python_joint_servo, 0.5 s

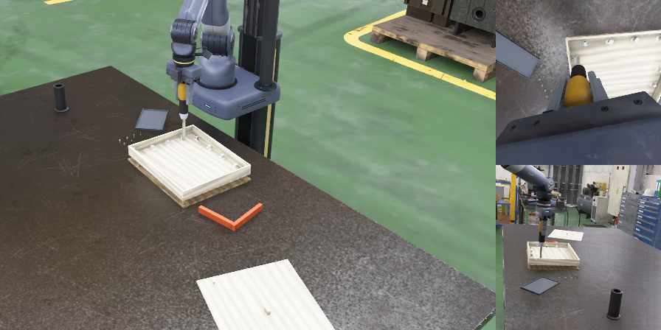R joints -35 27 86 0 67 -154, 420 252 183, 0 0 -100, -15 99 0, 36. Torso joints 430. Base. Camera 1514 1648 1062, -60 -59 -54, -73 68 5
arm.servo_j([-0.610, 0.470, 1.493, 0.000, 1.176, -2.680])
arm.gripper.move(0.036)
torso.move(0.430)
base.move(0.000, 0.000, 0.000)

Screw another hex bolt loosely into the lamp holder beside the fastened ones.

arm.servo_j([-0.611, 0.465, 1.487, 0.000, 1.187, -2.684])
arm.gripper.move(0.000)
